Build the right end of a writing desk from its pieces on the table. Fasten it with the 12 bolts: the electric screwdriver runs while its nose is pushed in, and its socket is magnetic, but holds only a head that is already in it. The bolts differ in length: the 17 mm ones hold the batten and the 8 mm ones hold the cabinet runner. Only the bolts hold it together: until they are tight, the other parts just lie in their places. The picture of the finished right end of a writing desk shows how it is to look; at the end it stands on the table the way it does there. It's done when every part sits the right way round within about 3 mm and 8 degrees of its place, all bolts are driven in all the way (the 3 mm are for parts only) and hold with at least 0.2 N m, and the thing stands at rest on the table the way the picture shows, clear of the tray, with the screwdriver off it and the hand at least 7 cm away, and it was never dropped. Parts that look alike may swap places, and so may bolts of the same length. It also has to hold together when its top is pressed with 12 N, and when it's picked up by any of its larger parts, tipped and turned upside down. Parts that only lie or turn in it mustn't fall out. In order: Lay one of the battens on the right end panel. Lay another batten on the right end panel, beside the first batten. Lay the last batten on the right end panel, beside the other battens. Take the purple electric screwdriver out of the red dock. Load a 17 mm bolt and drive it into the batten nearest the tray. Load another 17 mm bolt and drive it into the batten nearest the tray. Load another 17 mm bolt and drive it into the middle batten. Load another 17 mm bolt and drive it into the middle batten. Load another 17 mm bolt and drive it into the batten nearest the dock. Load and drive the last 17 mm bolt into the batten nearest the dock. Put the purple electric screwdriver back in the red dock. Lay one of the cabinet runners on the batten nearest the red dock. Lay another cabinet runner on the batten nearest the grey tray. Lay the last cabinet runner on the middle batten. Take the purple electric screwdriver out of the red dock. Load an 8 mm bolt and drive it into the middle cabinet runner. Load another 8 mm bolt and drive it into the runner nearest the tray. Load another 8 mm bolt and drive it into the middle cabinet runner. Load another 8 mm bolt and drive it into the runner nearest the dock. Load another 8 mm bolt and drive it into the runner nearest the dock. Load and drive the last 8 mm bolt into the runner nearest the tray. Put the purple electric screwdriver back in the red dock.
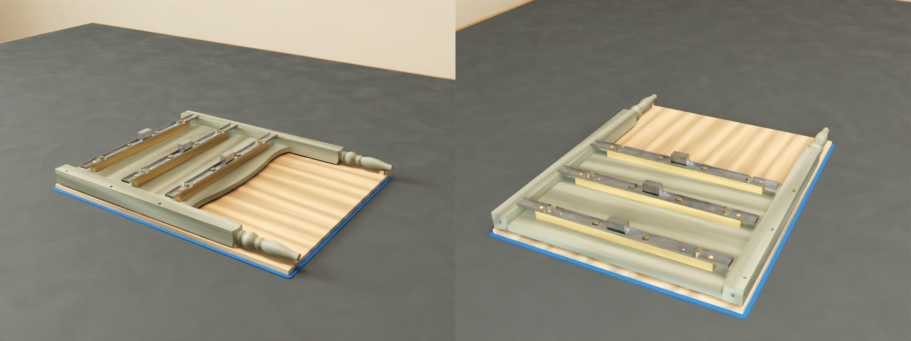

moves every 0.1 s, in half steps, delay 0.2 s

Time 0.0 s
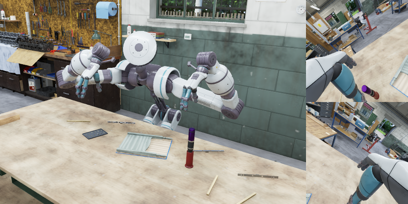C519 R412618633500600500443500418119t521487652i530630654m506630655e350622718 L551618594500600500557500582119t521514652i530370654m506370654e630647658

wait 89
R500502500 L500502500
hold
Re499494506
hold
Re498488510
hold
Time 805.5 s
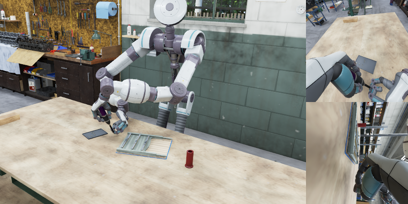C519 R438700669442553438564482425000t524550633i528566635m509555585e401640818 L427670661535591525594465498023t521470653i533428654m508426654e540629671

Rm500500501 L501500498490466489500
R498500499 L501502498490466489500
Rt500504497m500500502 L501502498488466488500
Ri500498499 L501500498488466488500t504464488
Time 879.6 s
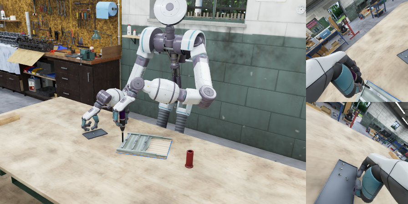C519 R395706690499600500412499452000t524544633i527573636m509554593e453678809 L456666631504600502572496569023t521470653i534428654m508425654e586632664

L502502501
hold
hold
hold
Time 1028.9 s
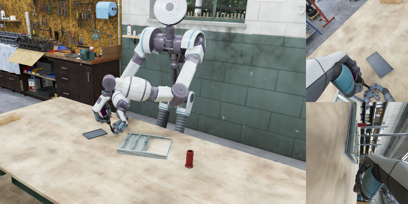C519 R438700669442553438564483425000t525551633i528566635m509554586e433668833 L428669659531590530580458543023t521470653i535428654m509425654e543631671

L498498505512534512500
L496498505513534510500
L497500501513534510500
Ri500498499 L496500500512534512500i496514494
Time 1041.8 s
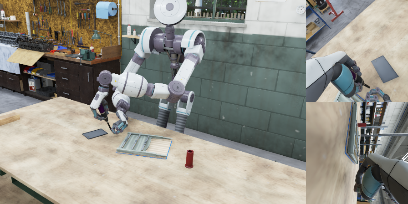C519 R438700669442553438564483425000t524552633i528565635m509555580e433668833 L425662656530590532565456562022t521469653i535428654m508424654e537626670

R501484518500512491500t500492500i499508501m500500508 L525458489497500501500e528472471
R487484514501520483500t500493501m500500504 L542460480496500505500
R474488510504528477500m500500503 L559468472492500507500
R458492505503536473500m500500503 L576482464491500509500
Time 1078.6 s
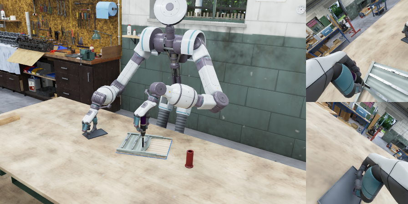C519 R397706678501600499438500422000t524543633i527573636m509554593e428665813 L488669625504600502572496570023t519470653i533429654m509425654e609644677

R498498510504554502500e543520463 Lm498520490
R498498510504556502500
R499498508501554503500
R499498508501546503500
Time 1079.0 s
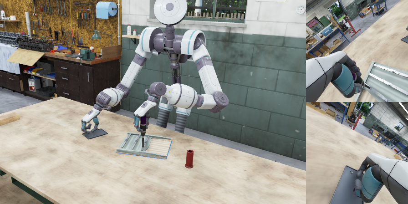C519 R397706680501600499410501457000t524543633i527573636m509554593e441671805 L488669625504600502572496570023t519470653i533429654m509425654e609644677

R499498506504536502500
R498498504504526502500
R499500502502514501500
Lt505464488
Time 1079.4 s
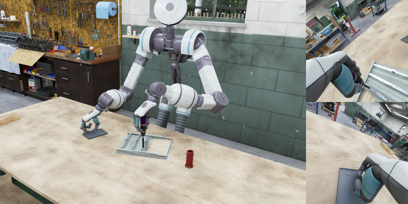C519 R396706682500600499401500483000t524543633i527573636m509554593e447673798 L488669625504600502572496570023t519470653i533429654m508425654e609644677

hold
hold
hold
hold
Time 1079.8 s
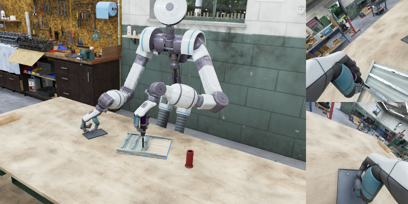C519 R396706682500600500401500485000t524543633i527573636m509554593e448673797 L488669625504600502572496570023t520470653i533429654m508425653e609644677

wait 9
Li497515494
Lt503464488
R501500498
R500500491500494500500
R499500482500484500500e482492501
R498502471499474502500
R499504464499470502500
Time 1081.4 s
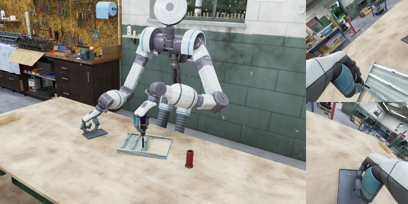C519 R396706680500600500402500482000t524543633i527573636m509554593e447673797 L488669625504600502572496570023t520470653i533429654m508425654e609644677

R499506462500470500500
R498506471498476499500
R498508484498486499500
R500508496
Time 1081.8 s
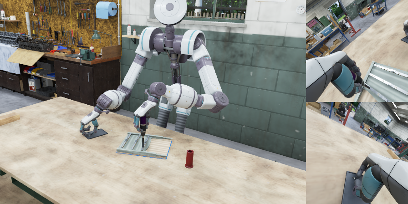C519 R396707673499600501408500461000t524543633i527573636m509554593e442670796 L488669624504600502572496570023t520470653i533429654m508425654e609644677

hold
hold
Li498514494
hold
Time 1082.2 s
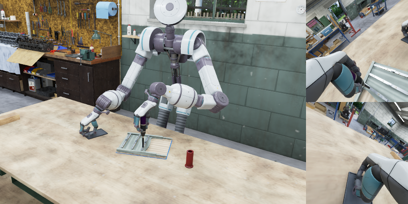C519 R396708672499600500409500459000t524543633i527573635m509554593e442670796 L488669625504600502572496570023t520470653i533429654m508425654e609644677

hold
hold
Li496513495
hold
hold
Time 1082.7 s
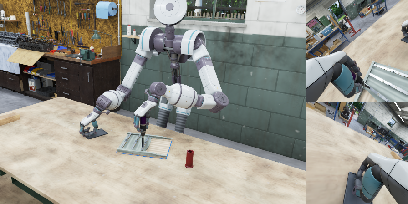C519 R396708672500600500409500459000t524543633i527573635m509554593e442670796 L488669625504600502572496570023t520470653i535429654m509425654e609644677

hold
hold
Lt504464488
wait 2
Re520508496
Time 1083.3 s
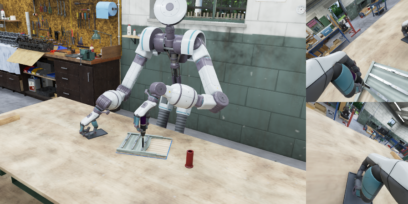C519 R396708672500600500409500459000t524543633i527573635m509554593e442670796 L488669625504600502572496570023t520470653i534428654m508425654e609644677

hold
hold
R502500501
R505500502
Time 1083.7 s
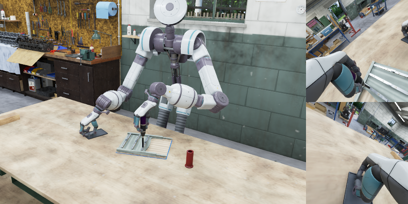C519 R396708672500600500409500459000t524543633i527573635m509554593e444671795 L488669625504600502572496570023t520470653i534428654m508425654e609644677

R507500503
R507502503
R507502503
R507502503
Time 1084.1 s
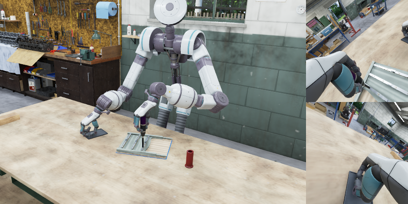C519 R397708672500600500409500459000t524543633i527573635m509554593e445671796 L487669625504600502572496570023t520470653i534428654m508425654e609644677

R507500503
R507500503
R507502503
R507502503
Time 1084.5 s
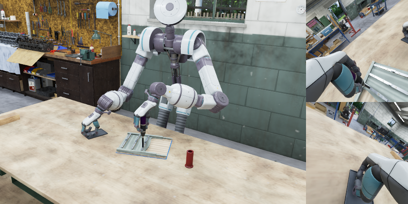C519 R398709673500600500409500459000t524543633i527573635m509554593e445672797 L488669625504600502572496570023t520470653i534428654m508425654e609644677

R507502503
R505500502
R507502503
R506502505
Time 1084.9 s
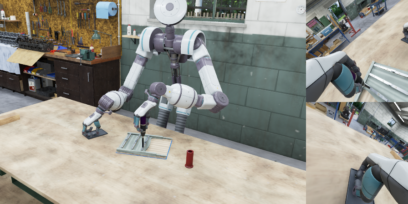C519 R400709674499600500409499459000t524543633i527573635m509554593e446672797 L488669625504600502572496570023t520470653i534428654m508425654e609644677

R505500504
hold
hold
hold
